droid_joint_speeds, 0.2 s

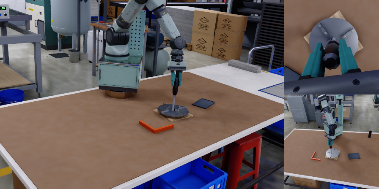R joints -37 36 29 117 -60 33 -81, 271 351 193, 27 6 -96, 23 -97 1, 29. Camera 1976 261 739, -94 -5 -35, -8 99 7

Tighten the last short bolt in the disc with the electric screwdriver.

[0.00, 0.00, 0.00, 0.00, 0.00, 0.00, 0.00, 1.00]
